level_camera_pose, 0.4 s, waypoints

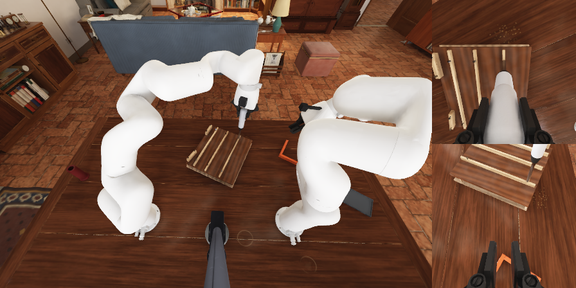R 370 549 492, -64 77 2, 3 0 100, 17. L 134 537 577, 0 100 0, 90 0 -44, 34. Camera 799, 0 81 59, 100 0 0
R592637373436577502503500600017 L533634394500600500590500456034

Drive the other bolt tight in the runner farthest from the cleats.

L533635394500600500590500456000
